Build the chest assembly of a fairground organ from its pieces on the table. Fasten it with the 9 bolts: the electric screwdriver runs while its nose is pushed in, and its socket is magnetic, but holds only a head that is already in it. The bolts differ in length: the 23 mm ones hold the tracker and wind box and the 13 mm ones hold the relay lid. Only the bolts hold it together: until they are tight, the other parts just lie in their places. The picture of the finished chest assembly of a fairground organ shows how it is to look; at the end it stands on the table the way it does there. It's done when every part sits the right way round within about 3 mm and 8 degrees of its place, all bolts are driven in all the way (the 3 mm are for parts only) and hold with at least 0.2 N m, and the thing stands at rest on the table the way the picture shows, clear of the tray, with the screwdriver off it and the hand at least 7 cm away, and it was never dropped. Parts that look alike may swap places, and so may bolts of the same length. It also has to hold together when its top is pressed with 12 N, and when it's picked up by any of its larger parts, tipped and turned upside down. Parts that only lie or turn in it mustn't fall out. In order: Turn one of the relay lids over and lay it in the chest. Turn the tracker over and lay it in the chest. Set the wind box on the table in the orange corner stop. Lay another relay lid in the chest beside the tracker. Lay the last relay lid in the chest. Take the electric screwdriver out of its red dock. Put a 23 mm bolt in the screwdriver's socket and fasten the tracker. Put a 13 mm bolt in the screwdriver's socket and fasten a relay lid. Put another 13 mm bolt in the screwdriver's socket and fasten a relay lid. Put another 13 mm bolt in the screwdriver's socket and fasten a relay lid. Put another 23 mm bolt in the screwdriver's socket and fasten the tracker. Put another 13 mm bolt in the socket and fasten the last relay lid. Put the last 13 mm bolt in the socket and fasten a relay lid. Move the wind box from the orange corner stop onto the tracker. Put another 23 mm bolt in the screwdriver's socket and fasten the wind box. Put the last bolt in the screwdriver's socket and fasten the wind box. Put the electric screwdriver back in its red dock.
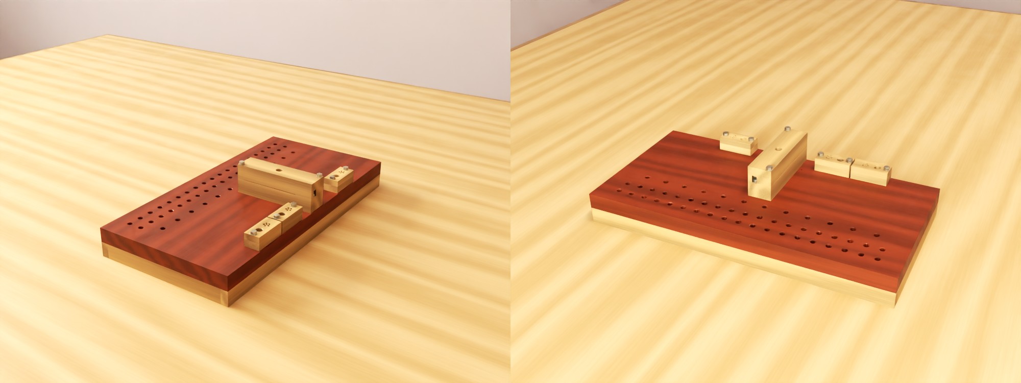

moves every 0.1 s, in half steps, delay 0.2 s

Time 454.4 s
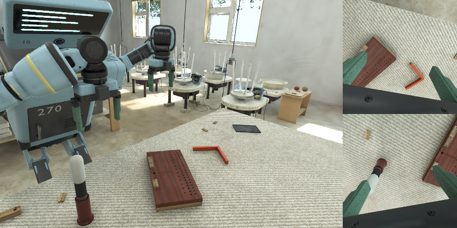C521 R448565391500600500571500571110e384543364 L492559477500600500571500571110e486515553

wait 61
R500498500 L500498500
R500486500e498484500 L500488500e494482501
R500470500e494464503 L500472500e488458502
R498454500498500498500e493448505 L498456500498500498500e485440505
R498446500e491438508 L498446500e485430505
R500438502e490428510 L498438502e484420503
R500436502e488424513 L500436502e486416501
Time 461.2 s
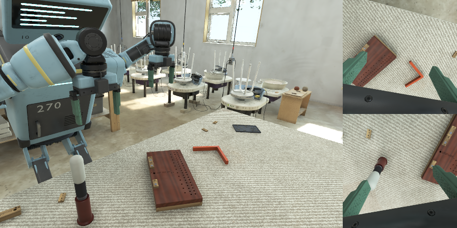C521 R448559391501600499571500571110e383536365 L492553477500600500571500571110e484507554

R500436500e489426514 L500436500e488414502
R500444500e487432515 L500444500e492416502
R500460500e489446514 L500458500e496428501
R500476500e491464514 L502476500e504444499
R502498498502500502500 L504494497502500502500e507466496
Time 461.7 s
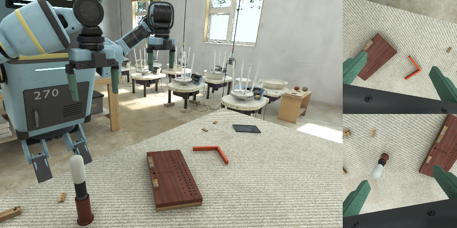C521 R448541391501600499571500571110e380513369 L492535477500600499571500571110e477483553

R504506497e497500505 L502504498
R502506498
hold
hold
hold
